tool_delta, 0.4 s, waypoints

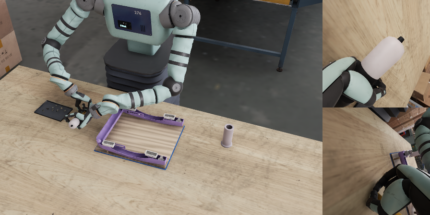R -345 1133 1303, -1 95 -30, 100 1 1, 0, tips 17 34 89, 16 44 90, 5 38 53. L -399 1059 1183, -98 -16 10, 18 -90 39, 0, tips 13 -31 102, 17 -37 103, 4 -35 101. Base. Camera 1132, 0 64 77, 100 -1 0

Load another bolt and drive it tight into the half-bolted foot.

R499499501500500500502t500495501i499505501m500500501 L499500500500501500500t506483494i497522486m500500500 B500500500
